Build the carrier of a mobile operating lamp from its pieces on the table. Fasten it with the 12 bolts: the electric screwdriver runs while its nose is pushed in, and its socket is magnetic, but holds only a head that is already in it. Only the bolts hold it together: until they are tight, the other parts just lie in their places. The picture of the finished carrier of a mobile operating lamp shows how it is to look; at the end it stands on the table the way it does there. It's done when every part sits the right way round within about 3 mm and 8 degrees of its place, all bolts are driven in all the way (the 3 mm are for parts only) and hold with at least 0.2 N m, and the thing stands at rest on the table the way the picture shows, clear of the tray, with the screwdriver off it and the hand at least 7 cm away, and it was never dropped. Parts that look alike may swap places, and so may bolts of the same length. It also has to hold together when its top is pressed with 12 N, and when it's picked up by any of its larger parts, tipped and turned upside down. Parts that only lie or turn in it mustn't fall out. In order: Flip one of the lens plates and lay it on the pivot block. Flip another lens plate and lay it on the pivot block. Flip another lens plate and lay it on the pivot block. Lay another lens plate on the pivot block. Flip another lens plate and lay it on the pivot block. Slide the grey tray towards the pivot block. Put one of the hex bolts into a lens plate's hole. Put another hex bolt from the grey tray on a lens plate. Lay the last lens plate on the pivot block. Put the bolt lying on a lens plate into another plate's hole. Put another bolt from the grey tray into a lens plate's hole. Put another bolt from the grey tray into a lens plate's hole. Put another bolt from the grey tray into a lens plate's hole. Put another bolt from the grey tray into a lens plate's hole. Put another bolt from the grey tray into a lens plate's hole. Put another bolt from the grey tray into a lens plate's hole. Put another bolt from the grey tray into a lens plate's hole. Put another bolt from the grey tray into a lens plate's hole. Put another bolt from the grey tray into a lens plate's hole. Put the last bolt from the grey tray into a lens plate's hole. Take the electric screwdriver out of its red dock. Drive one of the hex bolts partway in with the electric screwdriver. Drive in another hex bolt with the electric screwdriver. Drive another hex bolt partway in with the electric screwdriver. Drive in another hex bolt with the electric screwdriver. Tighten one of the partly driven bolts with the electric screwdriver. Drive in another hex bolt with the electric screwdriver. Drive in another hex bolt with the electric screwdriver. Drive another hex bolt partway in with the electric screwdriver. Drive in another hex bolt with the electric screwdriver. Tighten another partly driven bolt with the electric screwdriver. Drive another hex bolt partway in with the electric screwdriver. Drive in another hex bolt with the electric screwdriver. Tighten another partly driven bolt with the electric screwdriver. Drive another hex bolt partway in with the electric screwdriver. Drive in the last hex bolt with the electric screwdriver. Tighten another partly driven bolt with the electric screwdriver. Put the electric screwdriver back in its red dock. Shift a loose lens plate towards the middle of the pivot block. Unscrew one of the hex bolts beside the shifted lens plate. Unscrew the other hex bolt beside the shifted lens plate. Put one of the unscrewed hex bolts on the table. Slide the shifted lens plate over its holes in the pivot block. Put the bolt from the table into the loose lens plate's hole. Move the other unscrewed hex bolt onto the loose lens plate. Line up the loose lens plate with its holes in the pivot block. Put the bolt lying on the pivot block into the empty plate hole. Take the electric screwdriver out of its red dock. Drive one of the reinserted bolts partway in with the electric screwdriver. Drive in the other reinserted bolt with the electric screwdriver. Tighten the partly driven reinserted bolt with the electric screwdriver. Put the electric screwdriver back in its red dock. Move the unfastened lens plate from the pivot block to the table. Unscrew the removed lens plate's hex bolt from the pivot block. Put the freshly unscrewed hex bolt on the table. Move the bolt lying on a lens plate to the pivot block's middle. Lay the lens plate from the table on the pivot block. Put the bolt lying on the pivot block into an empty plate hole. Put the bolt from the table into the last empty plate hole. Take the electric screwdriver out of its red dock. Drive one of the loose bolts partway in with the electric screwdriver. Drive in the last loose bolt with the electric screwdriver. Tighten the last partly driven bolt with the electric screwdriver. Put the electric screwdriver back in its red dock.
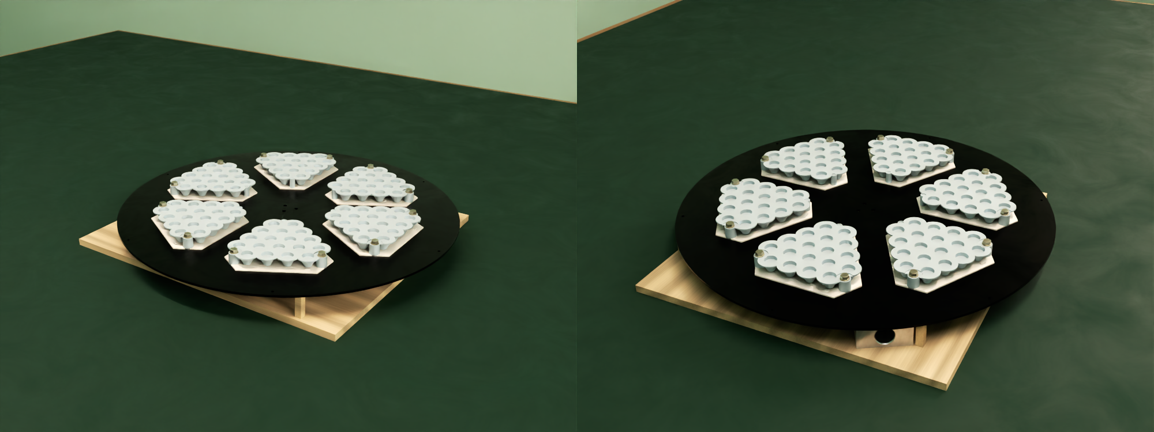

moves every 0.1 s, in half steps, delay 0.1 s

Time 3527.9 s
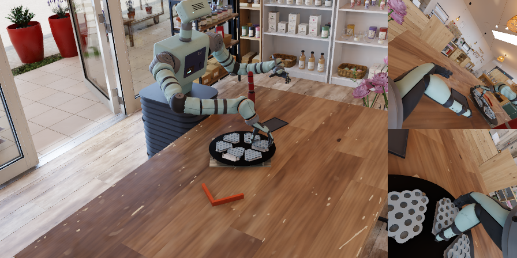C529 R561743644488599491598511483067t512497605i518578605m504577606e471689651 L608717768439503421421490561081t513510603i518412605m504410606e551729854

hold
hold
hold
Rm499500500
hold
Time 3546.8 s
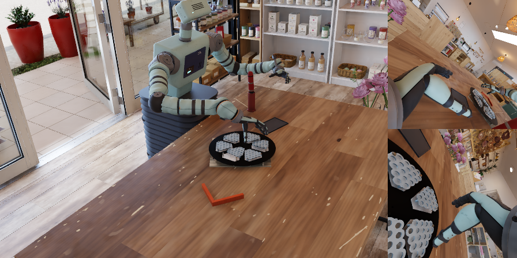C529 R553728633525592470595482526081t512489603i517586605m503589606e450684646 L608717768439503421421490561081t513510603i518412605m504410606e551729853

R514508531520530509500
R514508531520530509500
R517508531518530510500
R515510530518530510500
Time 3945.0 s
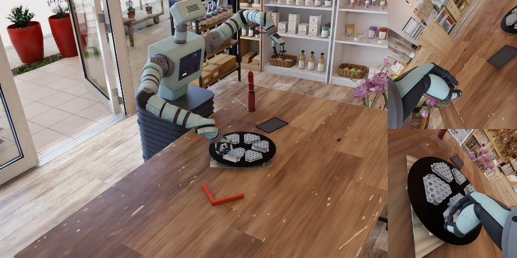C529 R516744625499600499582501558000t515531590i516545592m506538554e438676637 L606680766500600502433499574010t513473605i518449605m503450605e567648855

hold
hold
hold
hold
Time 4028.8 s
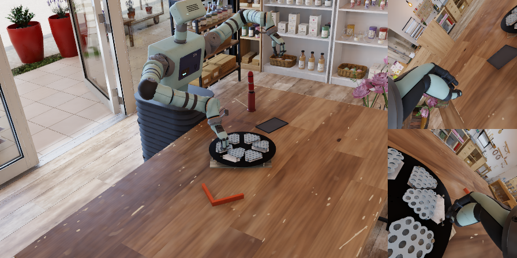C529 R518737627501600499534499406000t513549596i518539600m504537596e440664637 L606680766500600502433499574010t513473605i518449605m503450605e567647855

Rt498446507i495544502m500498472
Rt500465498i495525496m501498474
Ri495512496m501500485
Rt502492498
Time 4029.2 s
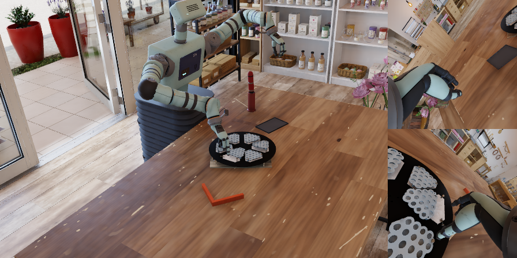C529 R518737627501600499534499406054t512495605i515586605m505536568e440664637 L606680766500600502433499574010t513473605i518449605m503450605e567647855

Rm500500496
hold
hold
Rt500502500i500498500
R504496499t500507501i500493497
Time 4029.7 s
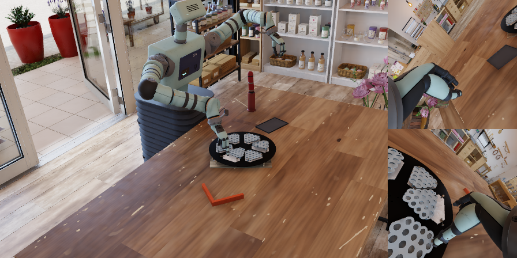C529 R518737627501600499534499406058t513490603i513585605m505536563e440664637 L606680766500600502433499574010t513473605i518449605m503450605e567647855

R510498496500502500500t500510498i500489491
R514500492500504500500t500512493i500491489
R517500486503506500500t500513487i500491488
R519500485503506500500t500510488i501490493
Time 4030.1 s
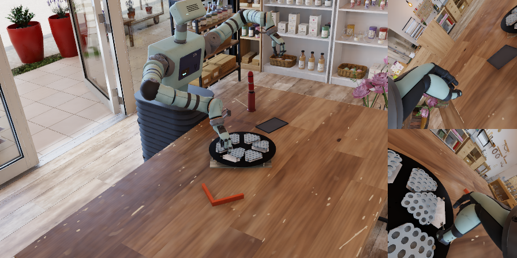C529 R521737625501600500531500405036t513505598i513571595m505536562e444665637 L606680766500600502433499574010t513473605i518449605m503450605e567647855

R517500483500504500500t500511492i501490496
R517500483500504500500t500510497i501491499
R517502483500506500500t501511499
R519502485500506500500t501510500i500495500
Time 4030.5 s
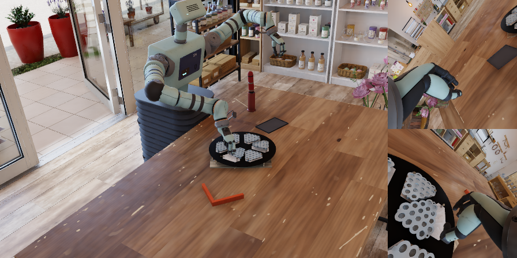C529 R526738621500600501527501404019t514517591i514560592m505536562e448666637 L606680766500600502433499574010t513473605i518449605m503450605e567647855

R517502486501504499500i500495500
R519502487501504499500t500498499i501495498m500500499
R519502487500506500500t500506496i502487494m500500498
R516500487500504500500t502515493i504481490m500500497
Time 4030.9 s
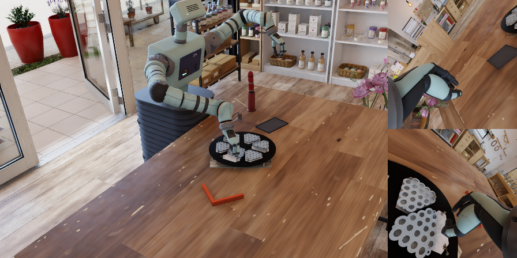C529 R530739617500600502524502403010t514522590i515553590m505536561e453668638 L606680766500600502433499574010t513473605i518449605m503450605e567647855

R511500489500502500500t502519492i504482490
R506498494500502500500t500496503i498509505m500500502
Rt499492504m500500502
hold
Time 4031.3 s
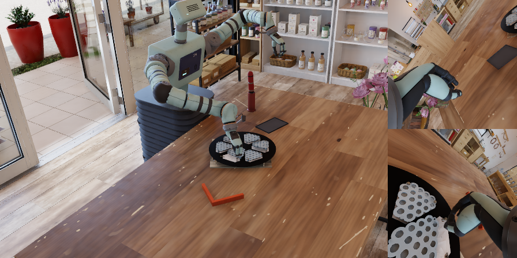C529 R532740616500600502522502403002t515528589i515550590m505536561e455669638 L606680766500600502433499574010t513473605i518449605m503450605e567647855

Ri499505502m500501501
R499498501
hold
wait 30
R496500501
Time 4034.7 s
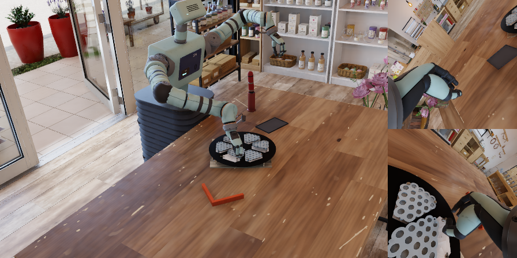C529 R532740616500600502522502403009t514524590i514555592m505537562e455669638 L606680766500600502433499574010t513473605i518449605m503450605e567647855

R496504501
R496506501
R496508501
R497510500
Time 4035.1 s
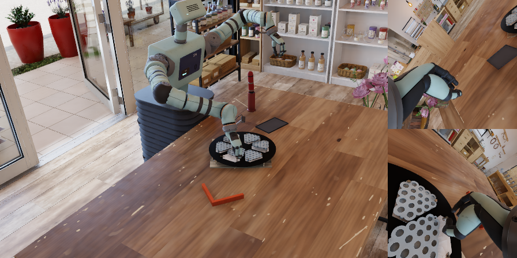C529 R532742616500600502522502403009t514524590i514555592m505537562e455670638 L606680766500600502433499574010t513473605i518449605m503450605e567647855

R497510500
R496508501
R496504501
R497500500
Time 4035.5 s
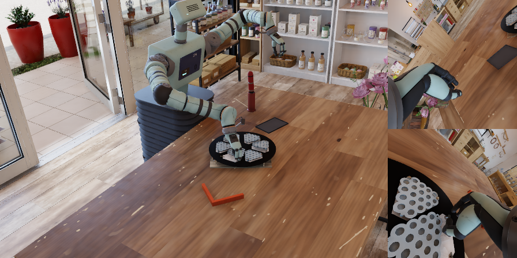C529 R531744616500600502522502403009t514524590i514555592m505537562e455671638 L606680766500600502433499574010t513473605i518449605m503450605e567647855

R497498500
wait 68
Ri500499500
R499498501500504500500t501503500i501497499m500500499
R500498503500510500500t501505498i501494497m500500497
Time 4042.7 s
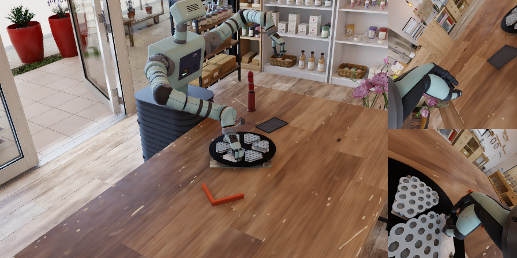C529 R531744616500600502522502402009t514524590i515555592m505537562e456671638 L606680766500600502433499574010t513473605i518449605m503450605e567647855

R500498503500518500500t500501500i500499500m500500501e521498504
R500498503500522500500i500502501m500500501
R500496503500518500500
R499498501500512500500
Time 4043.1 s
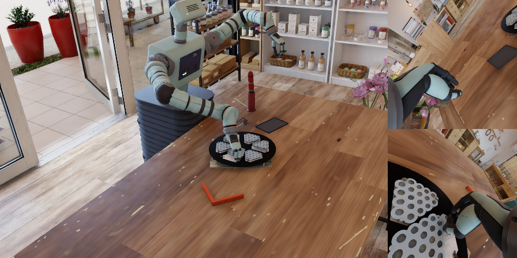C529 R532744616500600503509503400006t515526590i515553591m505537562e459671639 L606680766500600502433499574010t513473605i518449605m503450605e567647855

hold
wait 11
Rt500501500i499498500
R499496499t500505500i500495500
hold
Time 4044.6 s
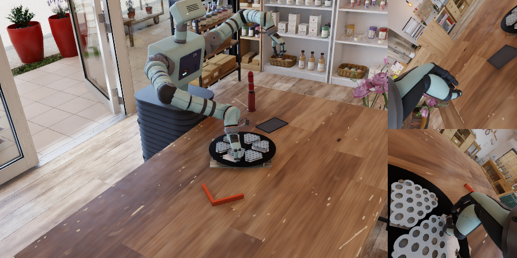C529 R532745616500600503505503400007t514526590i515553592m505537562e460671639 L606680766500600502433499574010t513473605i518449605m503450605e567647855

R497498500t500503500i500495500
R497498500t500502500i500495500
Ri500495500
Rt500502500i501495499
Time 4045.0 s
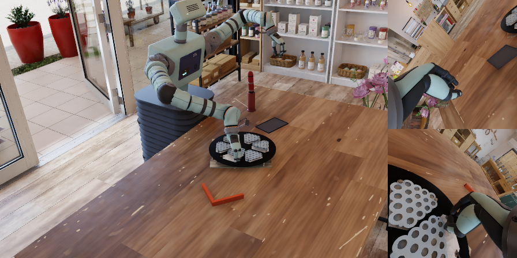C529 R532745615500600503505503400000t514530590i515547592m505537562e460671639 L606680766500600502433499574010t513473605i518449605m503450605e567647855

Rt500503500i501495499
Rt500504500i500499499
Rt500501499i500498498
Rt501503498i501495497m500500498
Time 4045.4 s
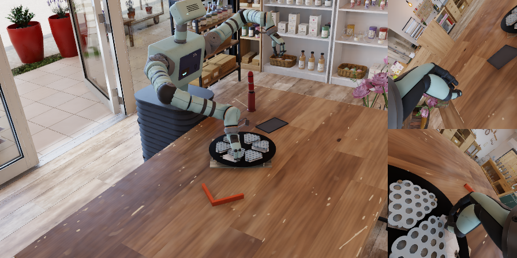C529 R532744615500600503505503400000t514532591i516546593m505537562e460671639 L606680766500600502433499574010t513473605i518449605m503450605e567647855

Rm500500497
hold
R499498501500492500500m500500497
R499498501500480500500
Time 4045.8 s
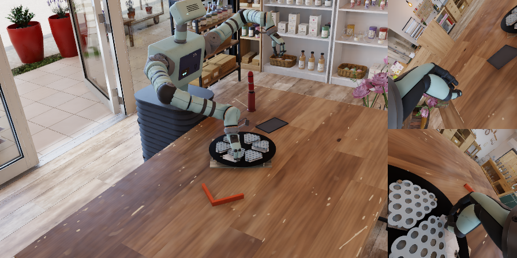C529 R532744615500600503506503400000t515531590i516546592m505537559e459671639 L606680766500600502433499574010t513473605i518449605m503450605e567647855

R499498501499468499500m500500497
R499498501499456499500
R499498501500450500500m500500497
R499498501500450500500
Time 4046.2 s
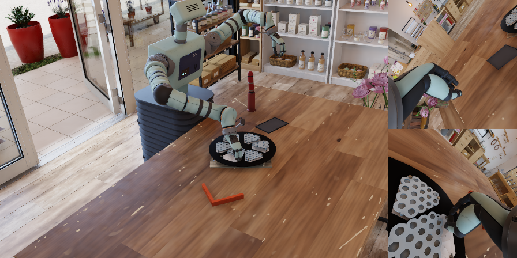C529 R532744616500600502533502406000t515531590i516546592m505537556e453671638 L606680766500600502433499574010t513473605i518449605m503450605e567647855

R499498501501450499500
R499500501501450499500m500501499
R500498500500450500500e484494498
R500498500500450500500
